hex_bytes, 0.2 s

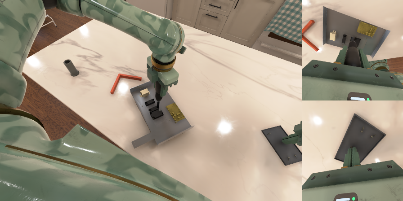R 561 575 165, -7 100 6, -58 0 -82, 2. L 32 415 309, -2 100 0, 51 1 -86, 34. Base. Head 28 58. Camera 599, 0 85 53, 100 0 0

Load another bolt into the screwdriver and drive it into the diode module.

78682A7447FB771981FF981681E73081980881BC6D800800800800800
